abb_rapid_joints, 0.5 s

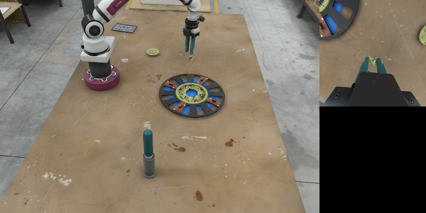R joints -28 49 81 -17 59 146, 425 221 824, -1 -2 -100, -73 69 -1, 23. Camera 385 -996 1563, -7 72 -69, 100 10 0
MoveAbsJ [-27.8,49.2,80.5,-16.7,59.4,145.8], vmax, fine, tool0;
g_MoveTo 22.6;

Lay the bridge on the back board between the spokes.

MoveAbsJ [-29.6,52.0,75.0,-17.1,62.2,156.8], vmax, fine, tool0;
